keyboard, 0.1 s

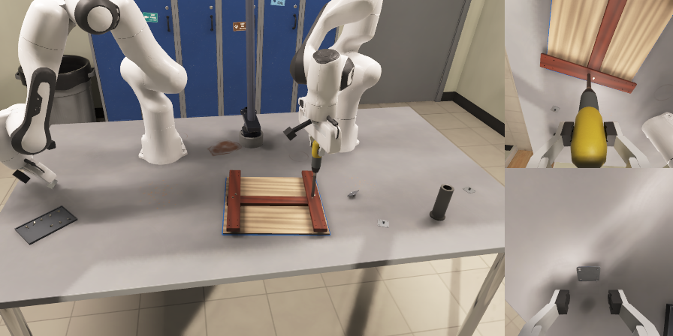R -687 766 1087, 26 89 36, 83 -2 -55, 44. L 207 589 1014, 3 100 2, -33 -1 95, 34. Camera 1576, 1 55 84, 100 -2 0

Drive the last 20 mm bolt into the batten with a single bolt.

L> x34
